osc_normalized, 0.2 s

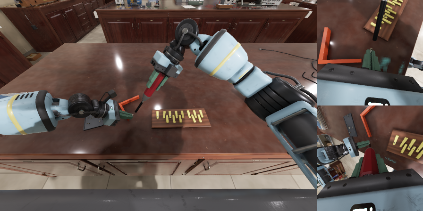R 552 20 220, -22 55 -81, 30 -75 -59, 33. L 507 143 65, 26 -64 -72, -94 -35 -3, 2. Base. Head 0 50. Camera 204 0 508, 64 0 -77, 0 -100 0

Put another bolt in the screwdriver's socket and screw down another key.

[0.000, 0.000, 0.000, 0.000, 0.000, 0.000, 1.00, 0.008, -0.053, 0.042, -0.027, 0.022, 0.030, 1.00, 0.000, 0.000, 0.000, 0.000, 0.000]
